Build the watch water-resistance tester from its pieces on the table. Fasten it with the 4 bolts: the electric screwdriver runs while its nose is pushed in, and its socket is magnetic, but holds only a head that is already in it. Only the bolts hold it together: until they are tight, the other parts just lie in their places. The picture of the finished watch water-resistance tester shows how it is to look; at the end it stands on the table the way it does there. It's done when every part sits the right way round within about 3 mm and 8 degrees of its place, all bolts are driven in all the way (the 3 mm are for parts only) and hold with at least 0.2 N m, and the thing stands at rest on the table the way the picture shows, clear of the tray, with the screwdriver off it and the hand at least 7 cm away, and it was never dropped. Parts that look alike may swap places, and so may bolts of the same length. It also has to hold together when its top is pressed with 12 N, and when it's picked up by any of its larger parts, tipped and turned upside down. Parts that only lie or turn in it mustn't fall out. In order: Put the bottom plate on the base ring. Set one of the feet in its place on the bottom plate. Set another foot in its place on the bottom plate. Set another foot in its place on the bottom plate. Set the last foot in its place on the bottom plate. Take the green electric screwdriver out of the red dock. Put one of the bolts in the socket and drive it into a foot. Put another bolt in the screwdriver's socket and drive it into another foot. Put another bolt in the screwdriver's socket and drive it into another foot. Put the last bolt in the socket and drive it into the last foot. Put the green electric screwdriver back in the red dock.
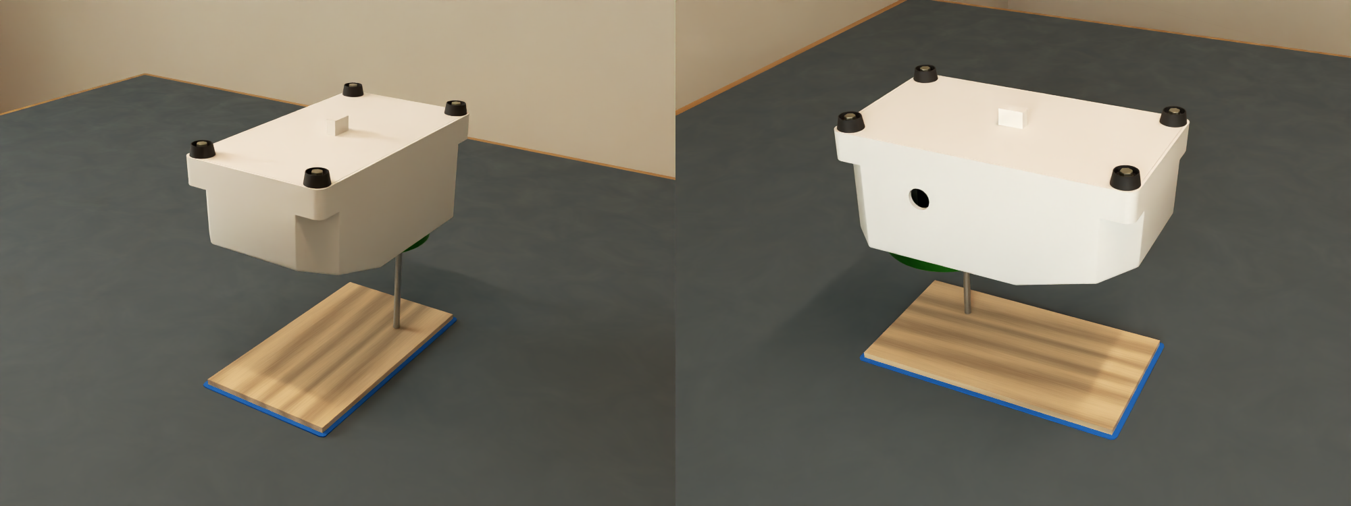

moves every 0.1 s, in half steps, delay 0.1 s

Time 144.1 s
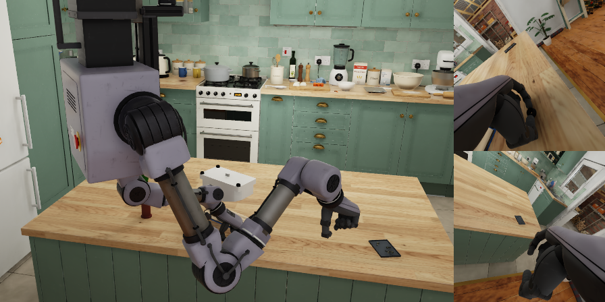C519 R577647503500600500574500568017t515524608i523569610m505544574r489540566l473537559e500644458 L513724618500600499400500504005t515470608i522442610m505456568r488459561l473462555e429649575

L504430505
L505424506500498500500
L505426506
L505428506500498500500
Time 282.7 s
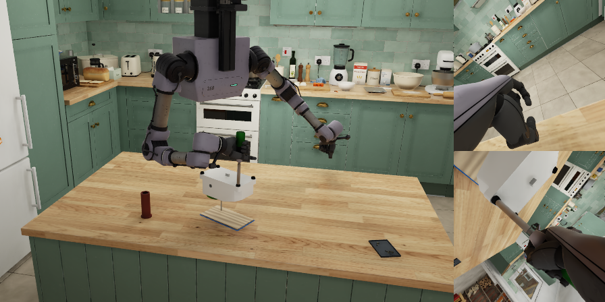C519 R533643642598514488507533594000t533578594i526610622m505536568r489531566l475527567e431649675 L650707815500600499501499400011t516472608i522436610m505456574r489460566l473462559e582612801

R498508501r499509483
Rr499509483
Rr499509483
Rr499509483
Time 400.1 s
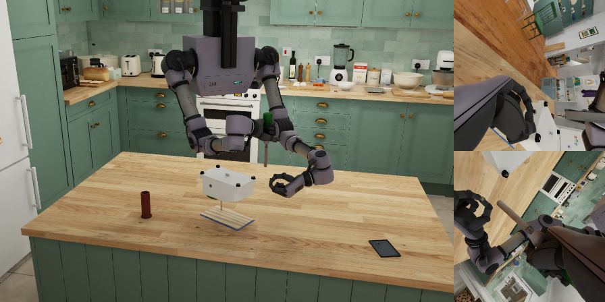C519 R561624648599514506489531594000t533578594i526610621m505537567r489532564l475527565e479640679 L551672650408492537535442573000t516461608i521449609m505457568r488459560l473461554e568639717

Rm501507492r500510489l498510480 B488509511
Rm501507492r500510490l498510480
Rm501507492r500510490l498510480 Li500504497
Rm501507492r500510490l498510480
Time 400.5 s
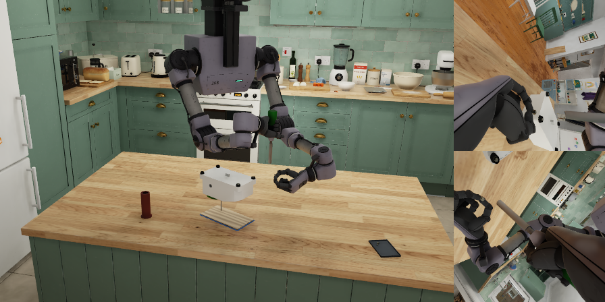C519 R564624655599514509487532594000t533578594i526610622m505537567r489532564l475527565e484640687 L554672657407492535533442574000t515461608i521450609m505457568r488459560l473461554e570639728

Rm501507492r500510489l498510480
Ri500501499m501507492r500510489l498510480
Rm501507492r500510489l498510480 Lt501498500
Rm501507492r500510490l498511480
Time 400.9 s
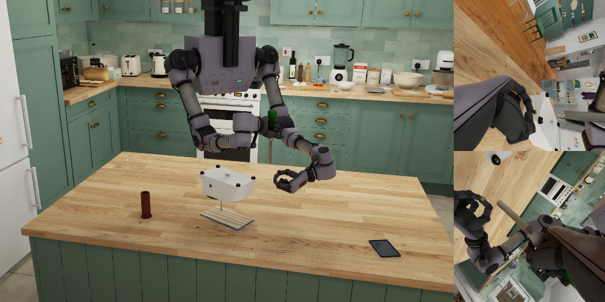C519 R564624655599514509487531594000t533578594i526610621m505537567r489532564l475527565e484640686 L554672657407492535533442574000t515461608i521450609m505457568r488459560l473461554e570639728

Rm501507492r500510490l498511480
Rm501507492r500510490l498510480
Ri500499500m501507492r500510489l498510480
Rm501507492r500510489l498510480
Rm501507492r500510489l498510480
Rm501507492r500510489l498511480
R502504503m501507492r500510490l498511480 L498490501
R505512506500498500500m501507492r500510490l498510480 L497480502500498500500
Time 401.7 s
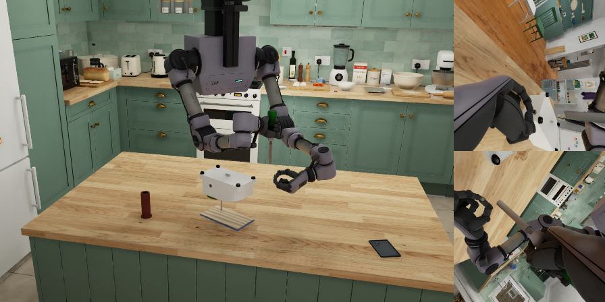C519 R564624655599514509487531594000t533578594i526610621m505537567r489532564l475527565e484640686 L554672657407492535533442574000t515461608i521449609m505457568r488459560l473461554e570639728

R504520505m501507492r500510490l498510480 L497474502
R501522502500500500500m501507492r500510489l498510480 L498474501
R499516498m501507492r500510489l498510480 L500482497
Rm501507492r500510489l498511480
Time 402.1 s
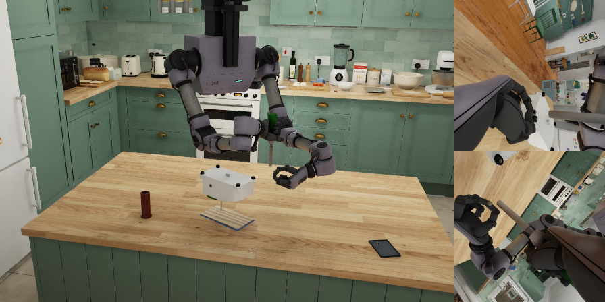C519 R565628656599513510486531594000t533578594i526610621m505537567r489532564l475527565e483641688 L554667658406492534532442575000t515461608i521449609m505457568r488459560l473461554e569641731

Rm501507492r500510490l498511480
Rm501507492r500510490l498510480 L500500500
Rm501507492r500510490l498510480
Rm501507492r500510489l498510480
Rm501507492r500510489l498511480
Rm501507492r500510489l498511480
Rm501507492r500510490l498510480
Rm501507492r500510490l499510480
Rm501507492r500510490l499510480
Rm501507492r500510489l498511480
Rm501507492r500510489l498511480
Rm501507492r500510489l499510480
Rm501507492r500510490l499510480
Rm501507492r500510490l499510480
Rm501507492r500510490l499511480
Rm501507492r500510489l499511480
Rm501507492r500510489l499511480
Rm501507492r500510489l499510480
Rm501507492r500510490l499510480
Rm501507492r500510490l499511480
Rm501507492r500510490l499511480
Rm501507492r500510489l499511480
Rm501507492r500510489l499510480
Rm501507492r500510489l499510480
Rm501507492r500510490l499511480
Rm501507492r500510490l499511480
Rm501507492r500510490l499511480
Rm501507492r500510490l499510480
Rm501507492r500510489l499510480 L497500500498494507500
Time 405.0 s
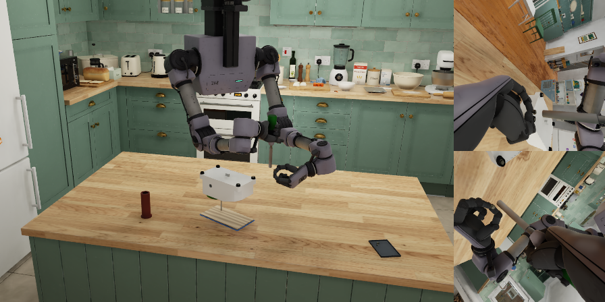C519 R565629656599513510486531594000t533578594i526610621m505537567r489532564l475527565e483641688 L554666657406492534532442575000t515461608i521449609m505457568r488459560l473461554e569641731

Rm501507492r500510489l499511480 L493500501496484514500
Rm501507492r500510489l499511480 L490502503495478519500
Rm501507492r500510490l499511480 L488502504493476523500
Rm501507492r500510490l499510480 L490500503493476523500
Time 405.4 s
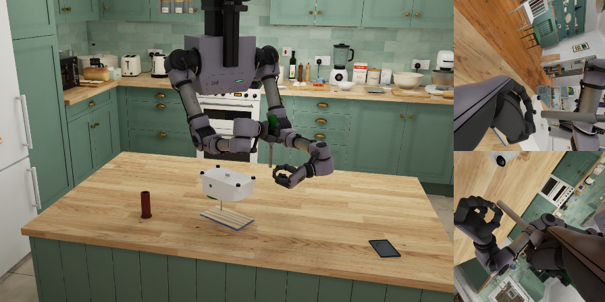C519 R565629656599513510486531594000t533578594i526610621m505537567r489532564l475527565e483641688 L552666657404482524529448580000t515461608i521449609m505457568r488459560l473461554e567644738

Rm501507492r500510490l499510480 L490502503493476523500
Rm501507492r500510490l499511480 L487500503492478522500
Rm501507492r500510489l499511480 L484498502493480521500
Rm501507492r500510489l499511480 L490494500496486514500
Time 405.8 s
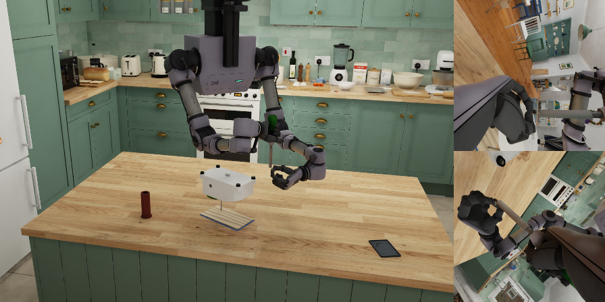C519 R565629656599513510486531594000t533578594i526610621m505537567r489532564l475527565e483641688 L550665657406468510524457587000t515461608i521450609m505457568r488459560l473461554e564648746

Rm501507492r500510489l499510480 L496494501
Rm501507492r500510490l499510480
Rm501507492r500510490l499511480 L500496500
Rm501507492r500510490l499511480
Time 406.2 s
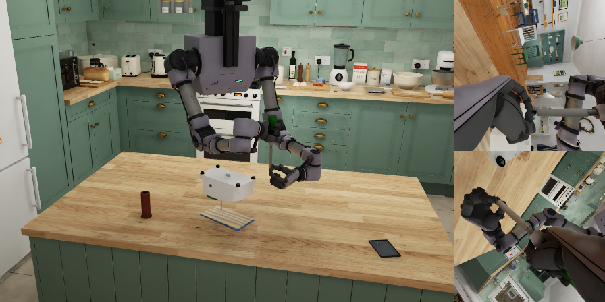C519 R565629656599513510486531594000t533578594i526610621m505537567r489532564l475527565e483641688 L549664657407464506521459589000t515461608i521450609m505457568r488459560l473461554e563648747

Rm501507492r500510490l499511480 L502496499
Rm501507492r500510489l499510480 L500498497
Rm501507492r500510489l499510480 L499498498
Rm501507492r500510489l499511480 L497498500
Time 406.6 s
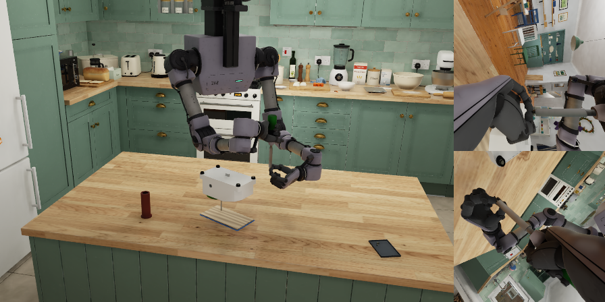C519 R565629656599513510486531594000t533578594i526610621m505537567r489532564l475527565e483641688 L549664657407464506521459588000t515461608i521450609m505457568r488459560l473461554e563648747

Rm501507492r500510490l499511480
Rm501507492r500510490l499511480 L497500500
Rm501507492r500510490l499511480
Rm501507492r500510490l499510480 L500498500500500490500
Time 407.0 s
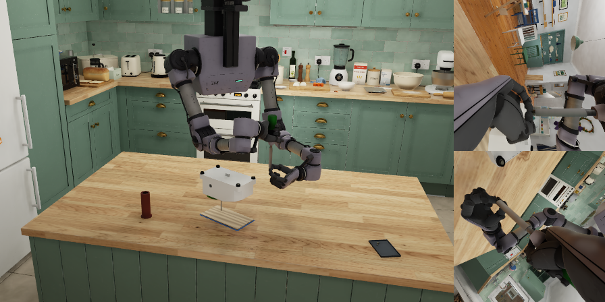C519 R565629656599514510486531594000t533578594i526610621m505537567r489532564l475527565e483641688 L548664657407464506522459588000t515461608i521450609m505457568r488459560l473461554e563648747

Rm501507492r500510490l499510480 L503498500497502477500
Rm501507492r500510490l499511480 L506498501494504469500
Rm501507492r500510489l499511480 L506496498494504469500
Ri500499501m501507492r500510489l499511480 L504496499496496472500
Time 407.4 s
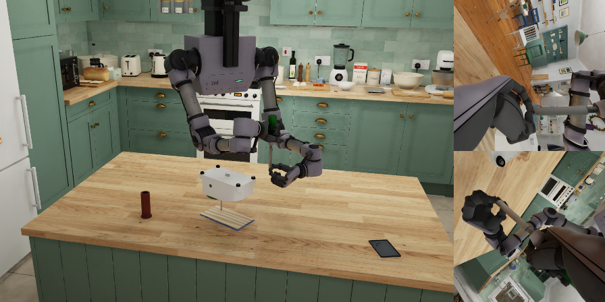C519 R565629656599514510486531594000t533578594i526610621m505537567r489532564l475527565e483641688 L549664657402480508516458589000t515461608i521449609m505457568r488459560l473461554e562649747

Ri500500501m501507492r500510489l499510480 L503496500498486478500
Rm501507492r500510490l499510480 L502498503499478488500t502497499
Rm501507492r500510490l499511480 L501498502499476496500
Rm501507492r500510490l499511480 L500498503499476498500i500505497
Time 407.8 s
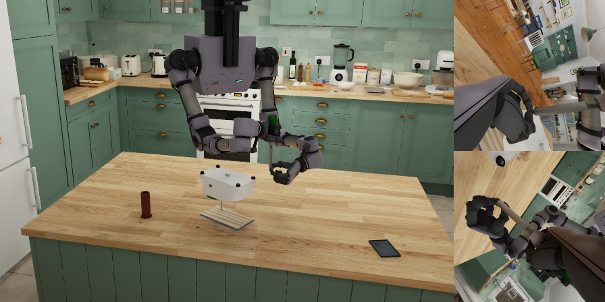C519 R565629656599514510486531594000t533578594i526610622m505537567r489532564l475527565e483641688 L549664657400493500503458591000t515461608i521449609m505457568r488459560l473461554e558650752

Ri500501499m501507492r500510490l499511480 L498498501500476500500
Rm501507492r500510490l499510480 L498500501500476500500
Rm501507492r500510490l499510480 L500498500500476500500
Rm501507492r500510490l499510480 L500498503500476500500
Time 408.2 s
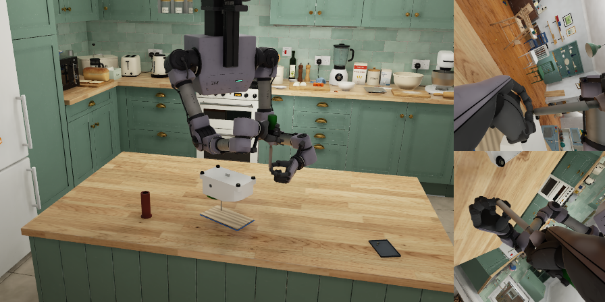C519 R565629656599514510486531594000t533578594i526610621m505537567r489532564l475527565e483641688 L549664657402494483487458590000t516461608i521449609m505457568r488459560l473461554e552652759

Rm501507492r500510489l499511480 L500498503498476501500
Ri500499500m501507492r500510489l499511480 L500500503498476501500
Rm501507492r500510490l499511480 L498500501500478500500
Ri500499501m501507492r500510490l499510480 L500498500500492500500t501498499
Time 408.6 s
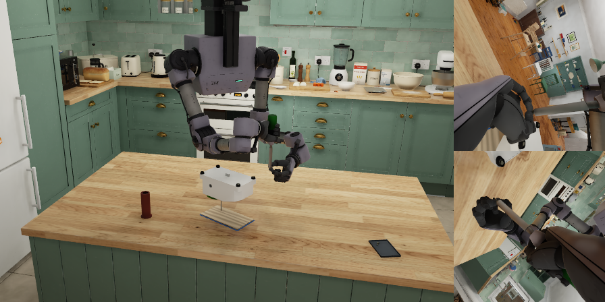C519 R565629656599514510486531594000t533578594i527611621m505537567r489532564l475527565e483641688 L549664657406493466472458586000t516461608i521449609m505457568r488459560l473461554e545652765

Rm501507492r500510490l499510480 L499498498500510500500
Rm501507492r500510490l499511480 L503498498500514500500
Rm501507492r500510489l499511480
Rm501507492r500510489l499511480 L498500501
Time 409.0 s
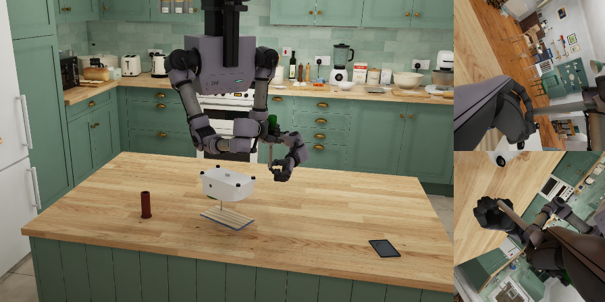C519 R565629656599513510486531594000t533578594i526610622m505537567r489532564l475527565e483641688 L549663657406493467473458587000t516461608i521450609m505457568r488459560l473461554e545652765

Rm501507492r500510489l499510480
Rm501507492r500510490l499511480 L500500500
Ri500501499m501507492r500510490l499511480
Rm501507492r500510490l499511480
